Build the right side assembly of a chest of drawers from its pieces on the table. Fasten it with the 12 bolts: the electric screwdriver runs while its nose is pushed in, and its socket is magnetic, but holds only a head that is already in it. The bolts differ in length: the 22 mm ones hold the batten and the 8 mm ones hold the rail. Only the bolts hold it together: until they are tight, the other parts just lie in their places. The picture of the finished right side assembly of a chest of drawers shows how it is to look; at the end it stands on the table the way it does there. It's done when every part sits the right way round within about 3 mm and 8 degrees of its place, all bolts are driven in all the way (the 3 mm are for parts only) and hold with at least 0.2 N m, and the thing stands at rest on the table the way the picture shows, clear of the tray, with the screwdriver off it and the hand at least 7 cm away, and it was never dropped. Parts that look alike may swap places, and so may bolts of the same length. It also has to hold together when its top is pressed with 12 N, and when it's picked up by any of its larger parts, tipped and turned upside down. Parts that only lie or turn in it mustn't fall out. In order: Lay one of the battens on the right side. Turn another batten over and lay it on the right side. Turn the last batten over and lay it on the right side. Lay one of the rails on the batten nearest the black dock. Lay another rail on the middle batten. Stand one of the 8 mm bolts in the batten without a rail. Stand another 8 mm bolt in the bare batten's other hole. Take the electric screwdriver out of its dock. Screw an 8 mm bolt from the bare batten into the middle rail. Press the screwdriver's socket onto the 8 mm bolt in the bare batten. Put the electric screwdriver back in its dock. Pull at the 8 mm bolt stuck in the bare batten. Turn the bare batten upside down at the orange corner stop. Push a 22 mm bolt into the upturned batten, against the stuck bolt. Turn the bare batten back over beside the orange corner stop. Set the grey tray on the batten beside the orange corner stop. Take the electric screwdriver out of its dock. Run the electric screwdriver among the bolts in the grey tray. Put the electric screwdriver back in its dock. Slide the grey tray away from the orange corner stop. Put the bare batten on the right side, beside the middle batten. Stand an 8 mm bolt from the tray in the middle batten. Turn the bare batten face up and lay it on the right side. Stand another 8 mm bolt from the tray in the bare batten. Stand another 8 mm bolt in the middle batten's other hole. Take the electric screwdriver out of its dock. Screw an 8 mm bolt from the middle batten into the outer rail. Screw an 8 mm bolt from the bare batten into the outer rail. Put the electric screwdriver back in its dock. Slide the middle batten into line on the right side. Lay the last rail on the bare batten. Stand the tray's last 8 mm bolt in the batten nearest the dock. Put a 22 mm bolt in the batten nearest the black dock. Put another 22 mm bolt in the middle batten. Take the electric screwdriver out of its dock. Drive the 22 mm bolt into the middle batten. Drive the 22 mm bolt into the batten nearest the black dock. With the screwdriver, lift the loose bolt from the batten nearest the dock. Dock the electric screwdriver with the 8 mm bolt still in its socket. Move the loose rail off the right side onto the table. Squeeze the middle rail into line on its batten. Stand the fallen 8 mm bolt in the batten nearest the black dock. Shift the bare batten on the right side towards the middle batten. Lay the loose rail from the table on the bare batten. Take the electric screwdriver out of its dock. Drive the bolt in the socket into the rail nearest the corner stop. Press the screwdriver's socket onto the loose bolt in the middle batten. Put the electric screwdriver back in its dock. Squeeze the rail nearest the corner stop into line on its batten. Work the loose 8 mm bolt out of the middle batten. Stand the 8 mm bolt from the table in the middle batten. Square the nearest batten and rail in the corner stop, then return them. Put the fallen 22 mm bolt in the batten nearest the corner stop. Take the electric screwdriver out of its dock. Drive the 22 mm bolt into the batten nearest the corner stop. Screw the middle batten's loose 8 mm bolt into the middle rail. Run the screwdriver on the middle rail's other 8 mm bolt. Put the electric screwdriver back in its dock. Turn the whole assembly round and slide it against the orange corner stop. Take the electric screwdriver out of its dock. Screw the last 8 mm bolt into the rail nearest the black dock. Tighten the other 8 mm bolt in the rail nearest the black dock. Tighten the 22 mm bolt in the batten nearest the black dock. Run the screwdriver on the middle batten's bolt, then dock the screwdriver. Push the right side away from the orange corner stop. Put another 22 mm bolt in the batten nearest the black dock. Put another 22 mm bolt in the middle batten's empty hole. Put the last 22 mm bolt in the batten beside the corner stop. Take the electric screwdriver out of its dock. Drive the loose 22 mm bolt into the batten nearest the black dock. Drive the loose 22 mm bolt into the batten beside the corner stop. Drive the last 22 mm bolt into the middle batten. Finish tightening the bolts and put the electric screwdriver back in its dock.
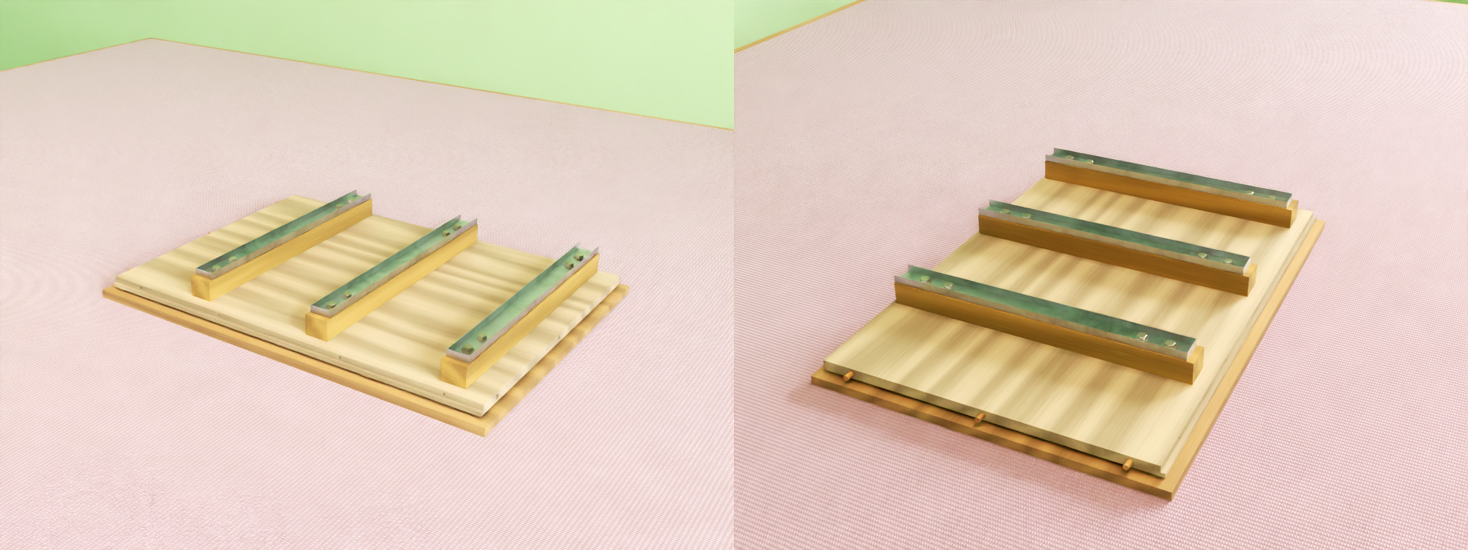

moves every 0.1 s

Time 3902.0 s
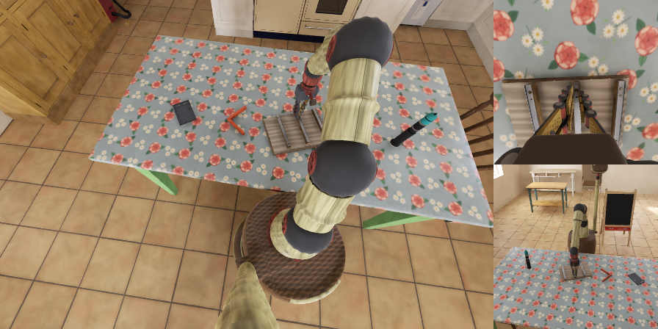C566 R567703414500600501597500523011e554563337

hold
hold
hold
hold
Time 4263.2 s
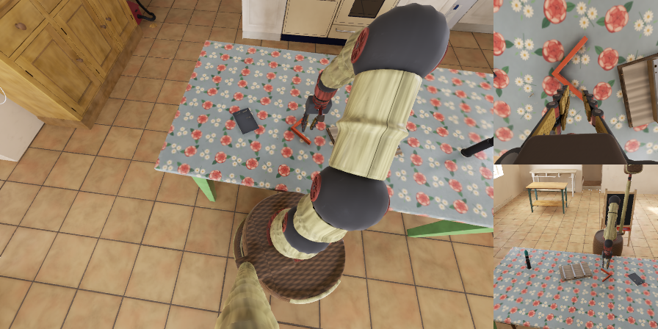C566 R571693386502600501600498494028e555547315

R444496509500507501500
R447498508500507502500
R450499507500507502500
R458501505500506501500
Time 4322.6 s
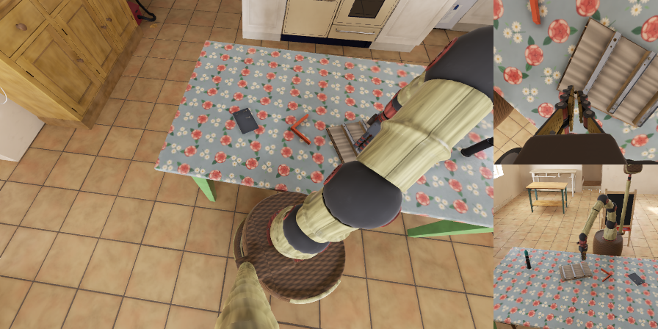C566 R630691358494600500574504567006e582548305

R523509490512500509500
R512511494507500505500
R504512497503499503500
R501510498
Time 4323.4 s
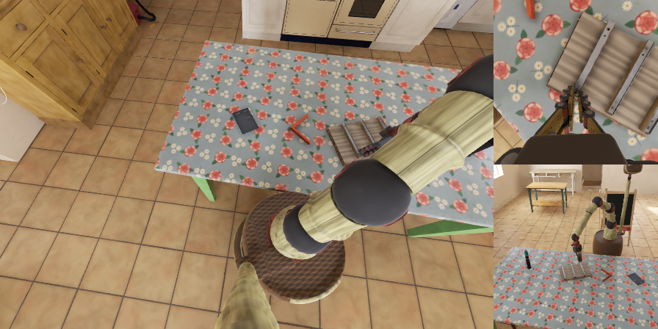C566 R637698355484598512574504568006e592553303

R500499499
hold
hold
hold
hold
hold
R499498499
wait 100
R500499499
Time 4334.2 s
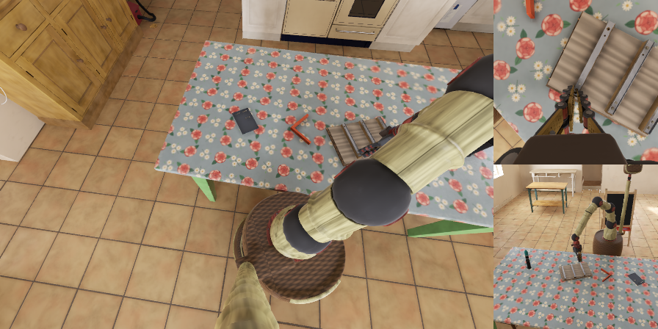C566 R638698355484598511574504568006e592554303

R500500499
R500501500
R500502500
R500502500
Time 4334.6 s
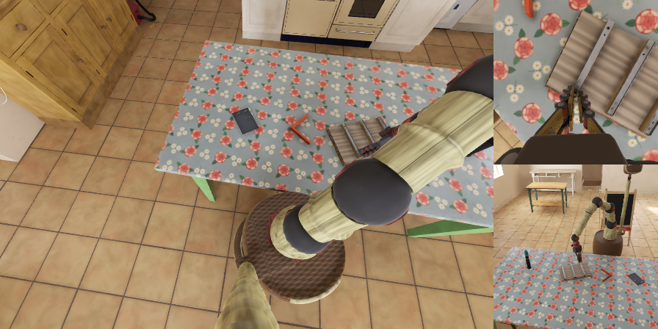C566 R638699355484598511574504568006e593554304

R500501499
R500500499
R499500499
R499498499
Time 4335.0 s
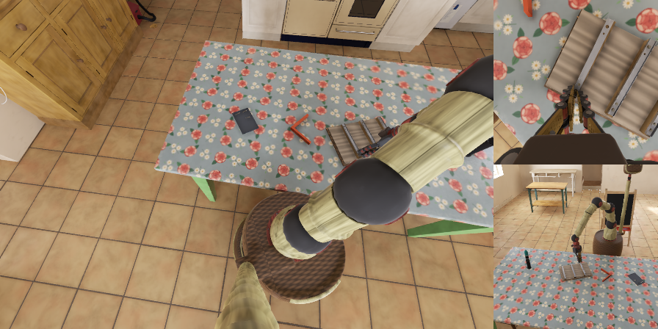C566 R638700356484598512574504568006e593555304

hold
R500497499
hold
hold
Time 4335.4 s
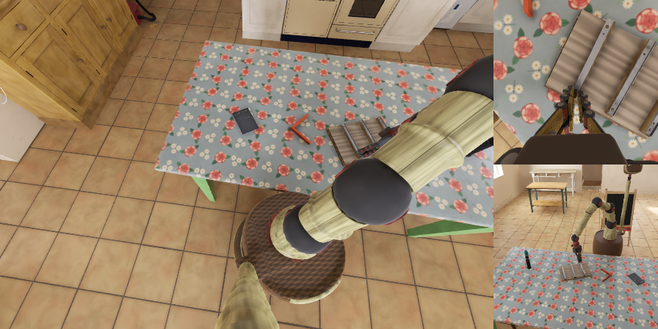C566 R638700355484598511574504568006e593555304

hold
hold
hold
hold
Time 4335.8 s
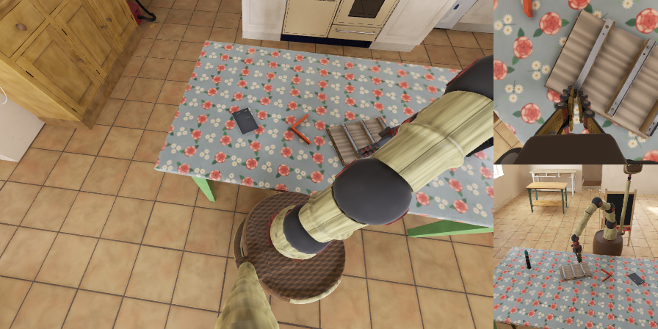C566 R638700355484598511574504568006e593555304

hold
hold
hold
hold
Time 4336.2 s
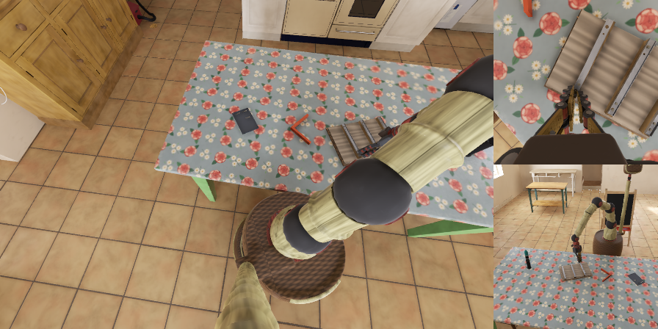C566 R638700355484598511574504568006e593555304

hold
hold
hold
hold
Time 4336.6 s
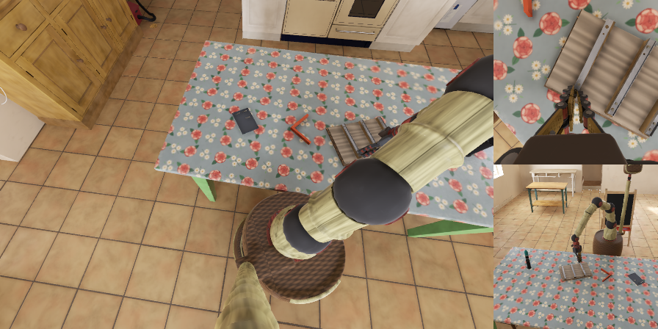C566 R638700355484598511574504568006e593555304

hold
hold
hold
hold
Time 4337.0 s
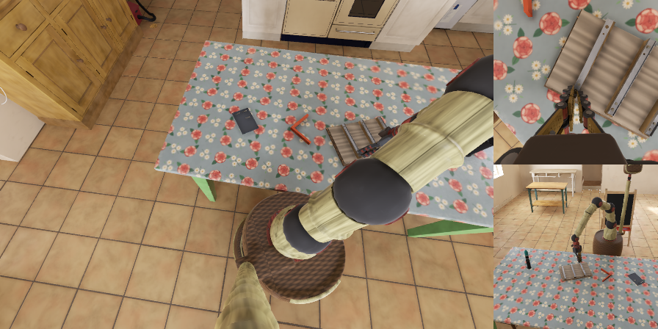C566 R638700355484598511574504568006e593555304

hold
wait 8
R499498499
R498499499
hold
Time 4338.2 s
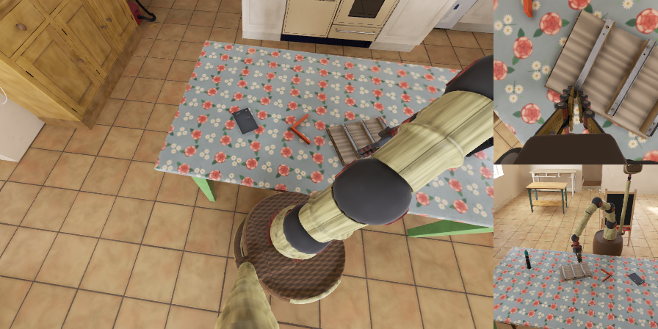C566 R638700356484598511574504568006e593555304

R498500499
R499500499
R499501499
R499501499
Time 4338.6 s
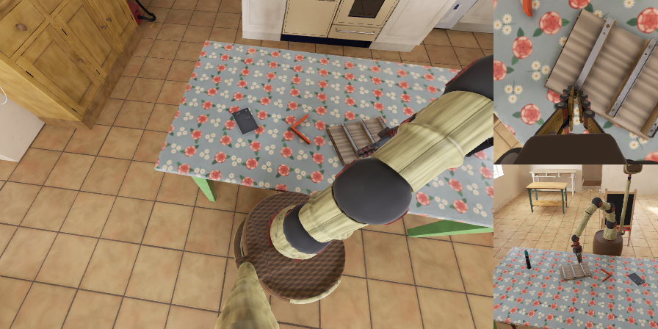C566 R638701356484598511574504568006e593555304

R500501499
R500501499
hold
R499500499
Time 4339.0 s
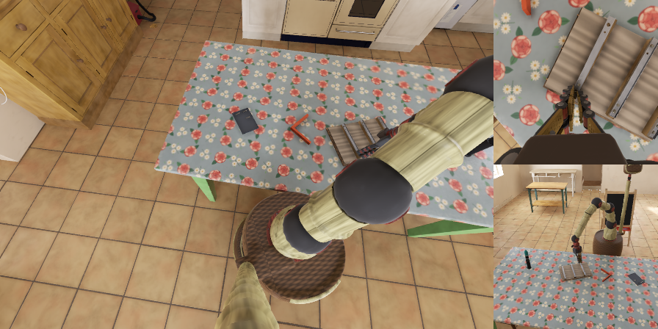C566 R638702356484598511574504568006e593556304

hold
hold
hold
hold
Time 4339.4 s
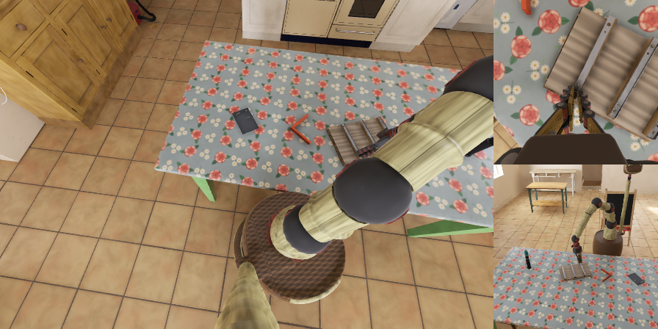C566 R638702356484598511574504568006e593556305

hold
hold
hold
hold
